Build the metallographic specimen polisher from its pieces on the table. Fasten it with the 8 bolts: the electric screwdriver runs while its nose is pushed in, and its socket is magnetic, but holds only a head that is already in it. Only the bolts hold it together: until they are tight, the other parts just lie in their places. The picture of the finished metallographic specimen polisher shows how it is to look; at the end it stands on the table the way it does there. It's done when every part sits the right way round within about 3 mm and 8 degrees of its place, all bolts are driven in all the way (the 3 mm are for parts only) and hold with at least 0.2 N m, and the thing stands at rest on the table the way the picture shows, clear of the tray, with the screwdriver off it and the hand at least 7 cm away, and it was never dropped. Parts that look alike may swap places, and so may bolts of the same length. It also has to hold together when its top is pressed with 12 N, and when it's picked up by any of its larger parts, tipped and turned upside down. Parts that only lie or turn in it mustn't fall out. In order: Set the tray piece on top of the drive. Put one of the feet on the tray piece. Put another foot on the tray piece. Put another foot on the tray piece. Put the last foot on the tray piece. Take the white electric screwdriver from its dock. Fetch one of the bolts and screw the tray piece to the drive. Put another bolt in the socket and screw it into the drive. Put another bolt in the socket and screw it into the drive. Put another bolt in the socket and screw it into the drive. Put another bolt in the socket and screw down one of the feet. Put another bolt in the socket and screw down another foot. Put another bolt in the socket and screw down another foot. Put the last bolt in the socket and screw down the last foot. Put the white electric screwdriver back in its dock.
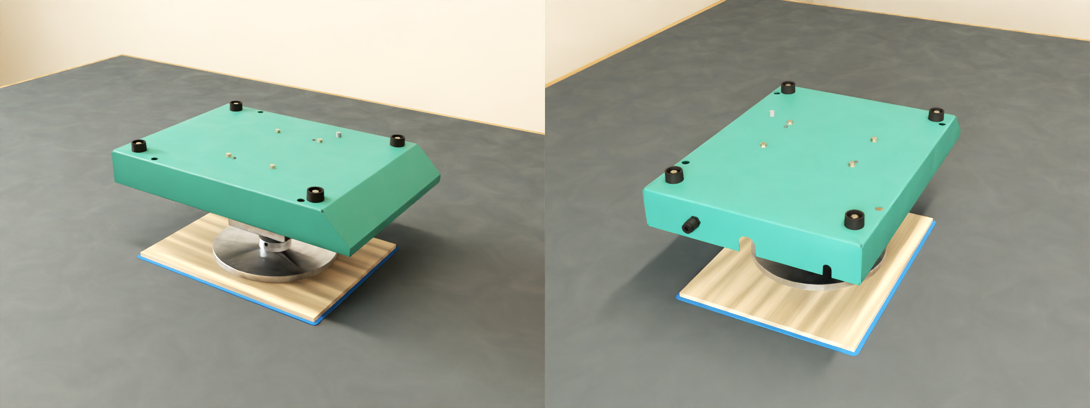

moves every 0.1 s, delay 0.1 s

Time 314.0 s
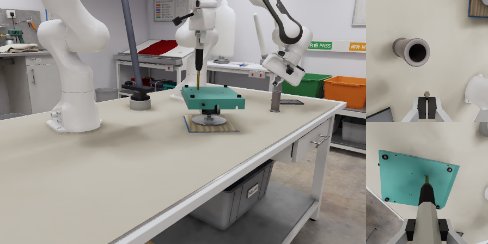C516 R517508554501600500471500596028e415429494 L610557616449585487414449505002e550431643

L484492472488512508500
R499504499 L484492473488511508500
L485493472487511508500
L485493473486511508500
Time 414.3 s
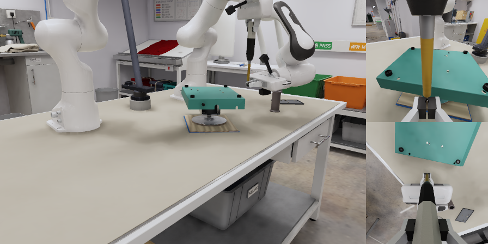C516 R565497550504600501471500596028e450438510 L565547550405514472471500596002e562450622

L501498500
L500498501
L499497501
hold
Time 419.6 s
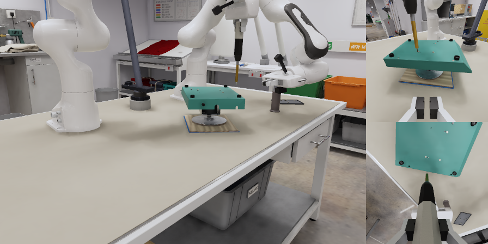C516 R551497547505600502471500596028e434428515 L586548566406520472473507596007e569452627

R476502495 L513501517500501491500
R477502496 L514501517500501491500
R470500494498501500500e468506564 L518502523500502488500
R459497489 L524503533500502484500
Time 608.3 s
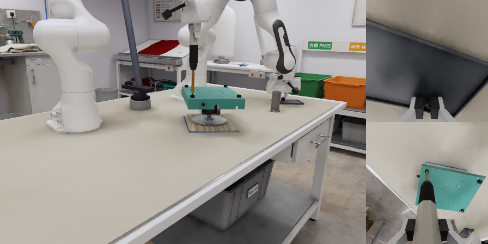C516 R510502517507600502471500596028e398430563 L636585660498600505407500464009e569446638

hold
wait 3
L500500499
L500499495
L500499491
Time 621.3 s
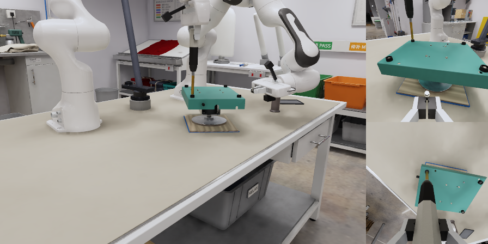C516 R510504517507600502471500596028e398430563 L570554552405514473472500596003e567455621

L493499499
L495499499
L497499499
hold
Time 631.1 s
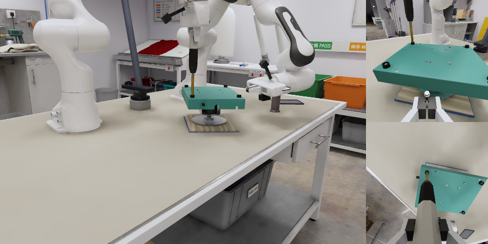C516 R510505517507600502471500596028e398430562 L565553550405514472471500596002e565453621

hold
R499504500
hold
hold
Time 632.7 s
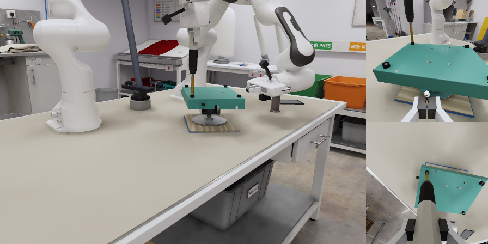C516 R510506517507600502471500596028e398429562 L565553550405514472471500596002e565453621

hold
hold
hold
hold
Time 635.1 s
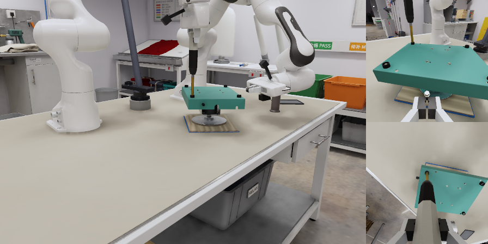C516 R510507517507600502471500596028e398429562 L565553550405514472471500596002e565453621

hold
hold
hold
R500504500
hold
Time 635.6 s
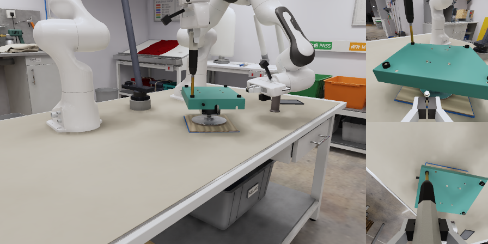C516 R510507517507600502471500596028e398429562 L565553550405514472471500596002e565453621

R499504500
R499504500
hold
hold
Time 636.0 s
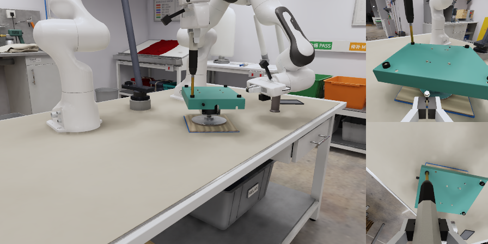C516 R510507517507600502471500596028e398429562 L565553550405514472471500596002e565453621

hold
hold
hold
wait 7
R499501500
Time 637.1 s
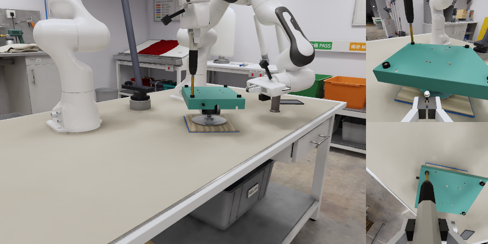C516 R510507517507600502471500596028e398429562 L565553550405514472471500596002e565453621

R500497500
R500495500
R500494499
R500491499
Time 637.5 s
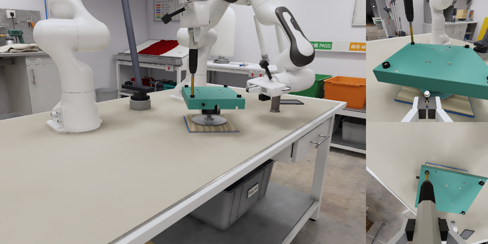C516 R510506517507600502471500596028e398429562 L565553550405514472471500596002e565453621

R500491500
hold
hold
hold
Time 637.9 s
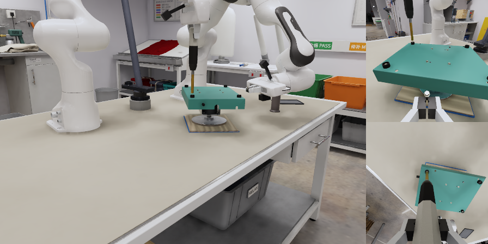C516 R510503517507600502471500596028e397430562 L565553550405514472471500596002e565453621

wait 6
R501495500
R501489500
R502482501
R505478504e501502503
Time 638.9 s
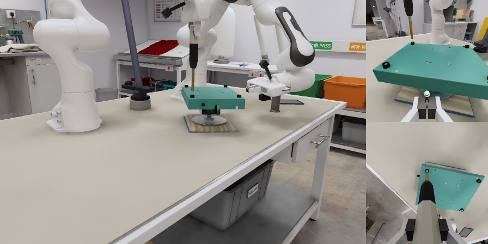C516 R510500517507600502471500596028e397430562 L565553550405514472471500596002e565453621

R517481511
R531490518
R540497523
R544499524
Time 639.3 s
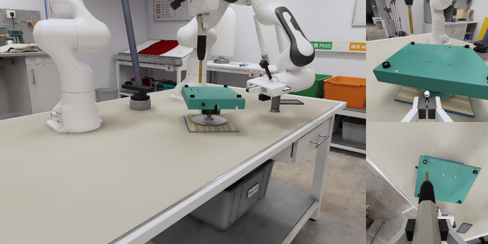C516 R519494523506600502471500596028e401428561 L565553550405514472471500596002e565453621

R545499525e532492474
R545501525
R540500522
R531500517
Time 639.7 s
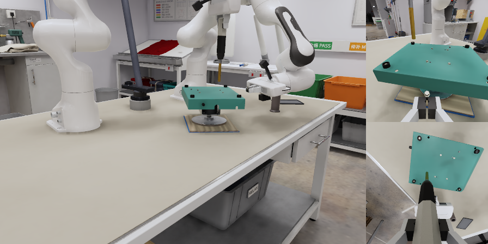C516 R537495533506600501471500596028e414425549 L565553550405514472471500596002e565453621

R525499515
R524497515
R530495517501500499500
R537497520
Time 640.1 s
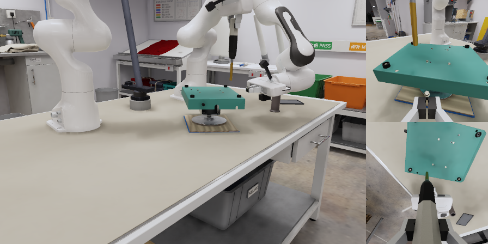C516 R548494540507600501472501596028e425424527 L565553550405514472471500596002e565453621

R537505523
R533504521
R523504514
R512504508 L500500500
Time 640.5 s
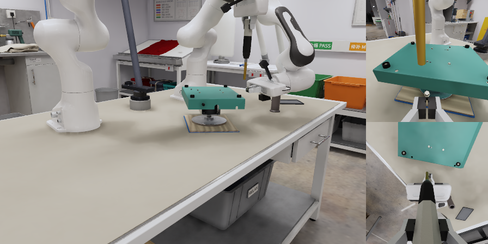C516 R563495548507600502472500596028e444434509 L565553550405514472471500596002e565453621

R504505503
R501503502500500499500
R501501502
hold
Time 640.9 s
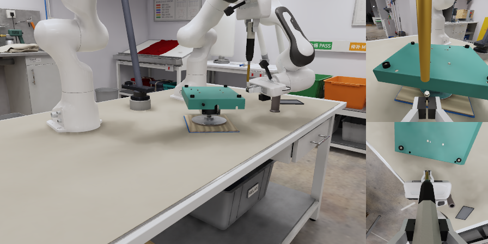C516 R565497550508600502472500596028e447436509 L565553550405514472471500596002e565453621

R500499501
hold
R500499500
hold
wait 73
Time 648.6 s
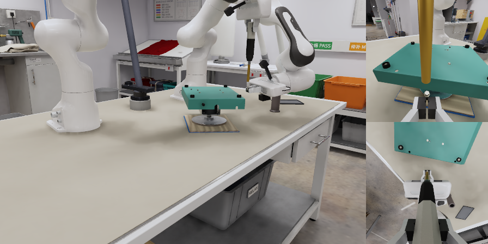C516 R565497550508600502471501596028e448436509 L565553550405514472472500596002e565453621

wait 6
L500499500
L500495500
L499491499
L499490499
L499491499
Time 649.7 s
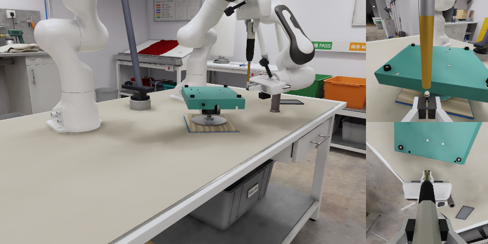C516 R565497550508600502471501596028e448436509 L565550550405514472471500596002e564452621

L500492500
L500494500
L500496500
L500496500
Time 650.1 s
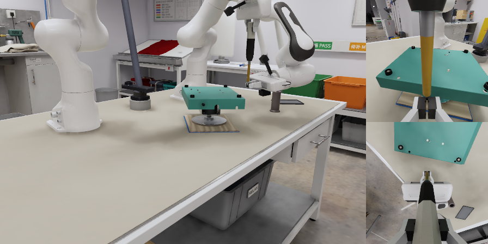C516 R565497550508600502471500596028e448436509 L565548550405514472471500596003e563450623

L500495500
L500495499
L500494499
L500494500
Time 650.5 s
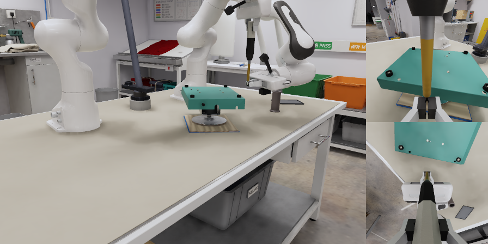C516 R565496550508600502471501596028e448436509 L565546550405515472471500596003e562449623

hold
hold
hold
L500498500
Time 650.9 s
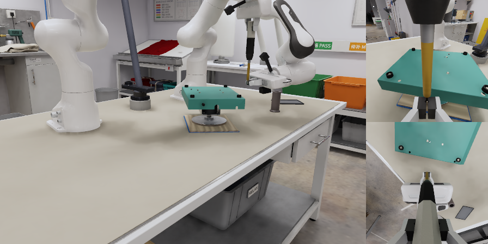C516 R565496550507600502471501596028e448436510 L565545550405515472471500596002e562449623

L499497501
hold
L499498500
L498498499500500501500
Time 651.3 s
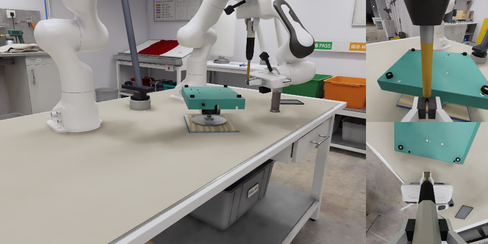C516 R565496550508600502471500596028e448436509 L565545550405514472472500596003e562448624

L499498498499500502500
L500498499499500503500
L500498500499500504500
L500497500499500504500
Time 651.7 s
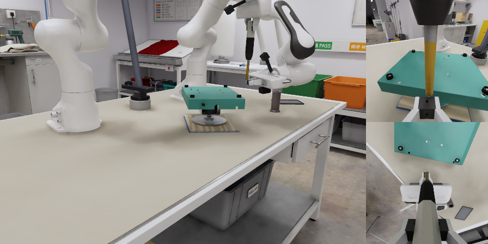C516 R565496550506600502471500596028e448437510 L565545550405512472472500596000e563449623

R500499500499500500500 L500500500500500499500
hold
hold
hold
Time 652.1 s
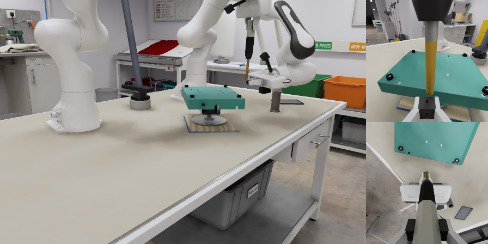C516 R565495550506600502471500596028e448437510 L564545549405512472472500596000e563449623

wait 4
L499498501
L499497501
L500496501
L500497500
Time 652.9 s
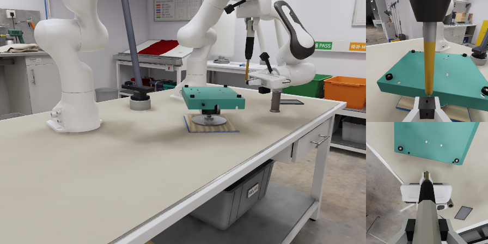C516 R565495550506600502471500596028e448437510 L564545550405512472472500596000e563449623

L500499500
L500503500
L500505500
hold
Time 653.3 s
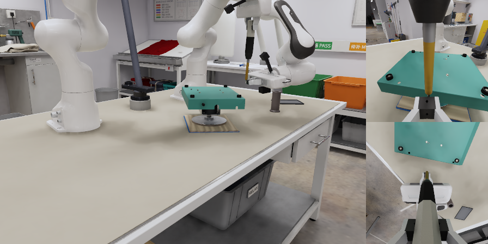C516 R565495550506600502471500596028e448437510 L564545550405512472472500596000e563449623

hold
hold
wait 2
L500501500
L500506500
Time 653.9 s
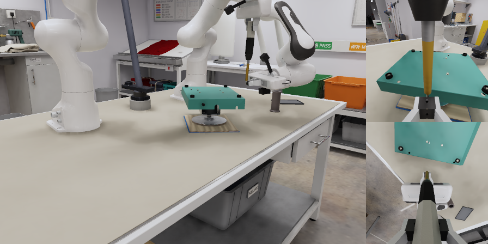C516 R565496550506600502471500596028e448437510 L564546550405512472472500596000e563450623

L500512500
L500514500501500499500
L501512500
L501507500500499499500
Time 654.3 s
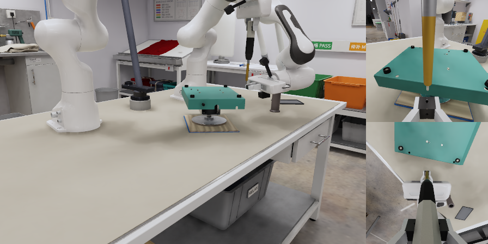C516 R565496550507600502471500596028e448437510 L564550550405513472472500596000e564452622

L500505501500499499500
L500502500
hold
L500501499
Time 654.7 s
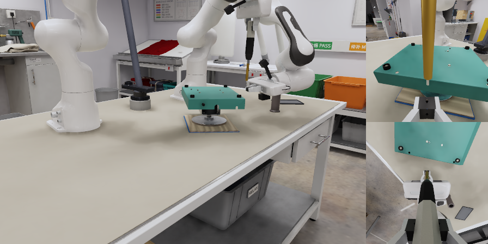C516 R565496550506600502471500596028e448437510 L565552550405514471471500596000e565452621

hold
hold
hold
hold
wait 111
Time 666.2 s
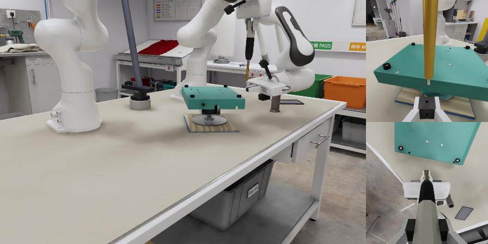C516 R565496550506600502471500596028e448437510 L565552550405514471471500596000e565453621

hold
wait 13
R493499503 L506501502
R483499506 L516501505500500500540
R470498512500500499500 L524500508498500499540
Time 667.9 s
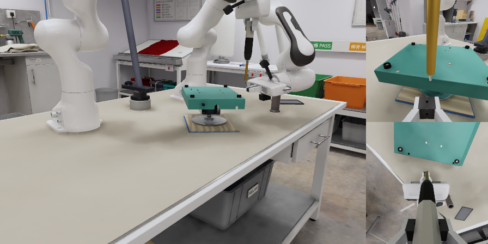C516 R563496551506600502471500596028e447436510 L566552550405514471471500596000e565453621

R458498516 L527497508494501498540
R457499517 L521496506492502498540
R465499512 L511496504492501498539
R472502507 L503495500492501498500
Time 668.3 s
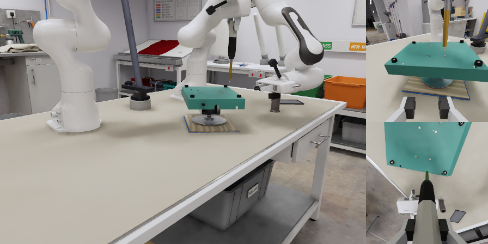C516 R549496557508600502471500596028e431426519 L575551553405514472473507596030e569455623

R475503507e462500587 L501494500491501498500
R469501511 L502494501489502497500
R458499514499501499500 L502492501486502496500
R449498521e444512543 L502490500483502495500
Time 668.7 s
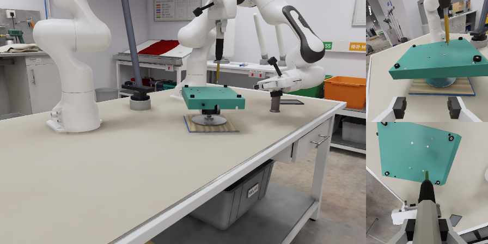C516 R535497561507600503471499596028e415425549 L577549553405514472475524594055e569455624

R446497520 L503489500482502494500
R448498518500500500500 L502489500483503495500
R452500517 L503489501483503495500
R464503514e465514511 L503491501483502495500
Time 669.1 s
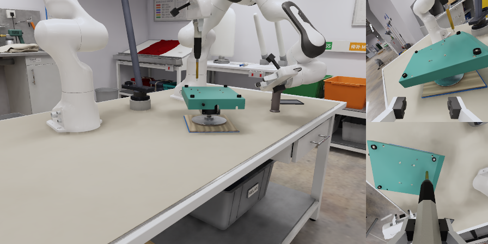C516 R513497569510599503472500596028e391431564 L577544553405514472482549585055e569452626

R481506508 L503490501482502495500
R493508503 L502489501483503495500
R497506501 L504489501483503495500
R498504501 L503490501483502495500
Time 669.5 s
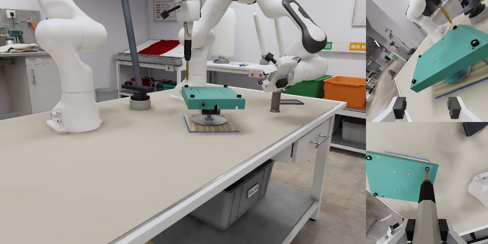C516 R505499571509600503472500596028e381435566 L579540554405514472490571570055e568450628

L502492501483502495500
L501492500482503495500
R500499500 L501493500482503495500
L500494500483502495500
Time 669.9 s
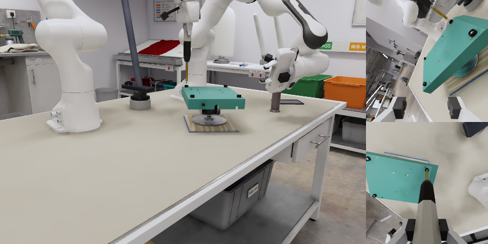C516 R505500572509600503471500596028e381435566 L580536554405514472498587549055e568449630

L499494499483502495500
L499495499483503495500
L500496500483503495500
L500496500483502495500
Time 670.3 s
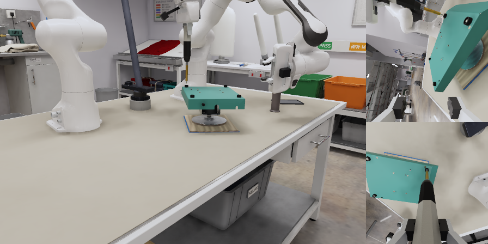C516 R505500572509600503471500596028e381435566 L579534554405514472507597525055e568448632

L499495499483502495500
L498495499482503495500
L499495500482503495500
L500496501483502495500
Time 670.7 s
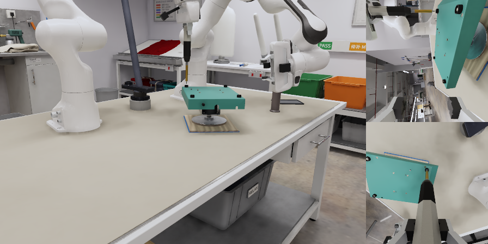C516 R505500572509600503471500596028e381435566 L579532554405514472515599498055e568447633

L499495500483502495500
L498496500483503495500
L499495500483503495500
L500495500483502495500
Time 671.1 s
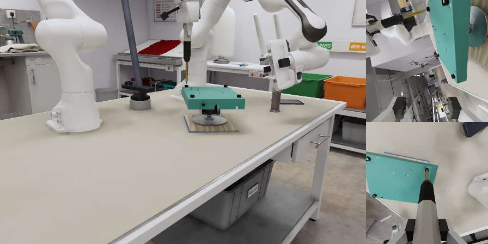C516 R505500572509600503471500596028e381435566 L578531554405514472521595475055e567446634

L499494500482502496500
L499494499482502496500
L499494499482501497500
L499495500482501497500
